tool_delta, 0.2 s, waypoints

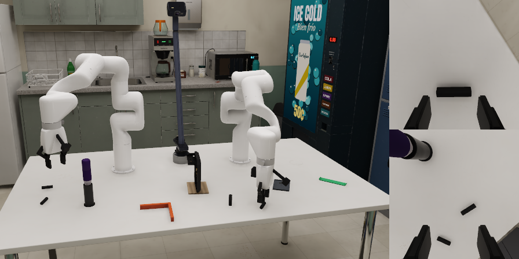R -589 587 1516, 0 100 0, -67 0 -74, 56. L 298 730 1489, 0 100 0, -45 0 -89, 56. Camera 785, 0 28 96, 100 0 0

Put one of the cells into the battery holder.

R456526580500500447500 L499500500
